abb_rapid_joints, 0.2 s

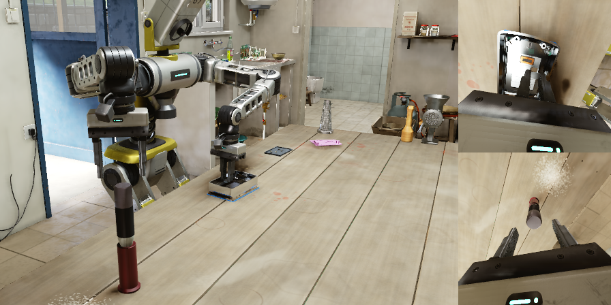R joints 112 70 -99 41 -94 103 21, 396 -653 264, 0 -1 -100, -78 -62 0, 70. L joints 84 5 -105 100 -97 75 -2, 322 -58 49, -3 -2 -100, -99 15 2, 17. Torso joints 375. Base. Camera 967 -1302 553, -44 85 -29, 89 46 1
T_ROB_R: MoveAbsJ [111.6,69.6,-99.1,40.7,-93.9,102.7,21.2], vmax, fine, tool0;
T_ROB_R: g_MoveTo 69.5;
T_ROB_L: MoveAbsJ [83.7,4.5,-105.1,99.9,-97.1,74.6,-1.6], vmax, fine, tool0;
T_ROB_L: g_MoveTo 16.5;
Set_torso [374.7];
Set_base [0.0,0.0,0.0];

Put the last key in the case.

T_ROB_R: MoveAbsJ [111.6,69.6,-99.1,40.7,-93.9,102.8,21.2], vmax, fine, tool0;
T_ROB_L: MoveAbsJ [81.9,5.1,-105.8,99.0,-97.9,72.8,-2.9], vmax, fine, tool0;
T_ROB_L: g_MoveTo 6.5;
